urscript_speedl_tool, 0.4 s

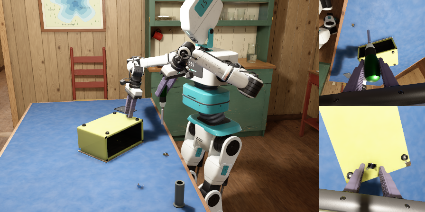R -170 656 1758, -21 98 3, -48 -13 87, 41. L 15 438 1459, -39 83 39, -71 0 -70, 38. Base. Camera 829, 0 33 95, 100 -1 0

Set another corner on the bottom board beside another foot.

speedl(in_tool([0.000, -0.002, 0.019, 0.00, 0.00, 0.00]), a=5) # right
rq_move(173) # right
speedl(in_tool([0.000, 0.000, 0.000, 0.00, 0.00, 0.00]), a=5) # left
rq_move(254) # left
set_base([0.000, 0.000, 0.000])
